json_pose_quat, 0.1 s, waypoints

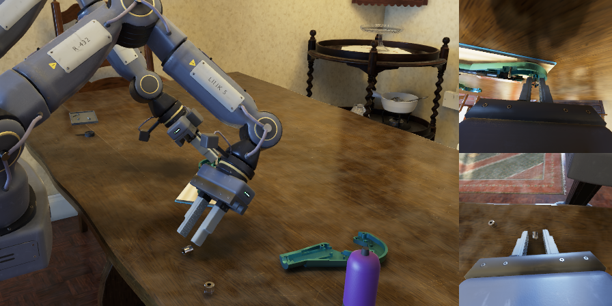R 363 -313 37, -72 -12 -68, -16 99 0, 30. L 578 -20 40, 55 -41 -73, 60 80 0, 14. Base. Camera -16 -1023 511, 50 78 -37, 84 -54 1
{"right": {"position": [0.363, -0.313, 0.037], "rotation": [0.398, 0.075, -0.914, 0.032], "gripper": 0.030}, "left": {"position": [0.578, -0.020, 0.040], "rotation": [0.350, 0.294, 0.882, -0.118], "gripper": 0.014}, "base": [0.000, 0.000, 0.000]}

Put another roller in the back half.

{"right": {"position": [0.362, -0.313, 0.038], "rotation": [0.395, 0.080, -0.915, 0.029]}, "left": {"position": [0.578, -0.021, 0.040], "rotation": [0.348, 0.296, 0.881, -0.121], "gripper": 0.028}}
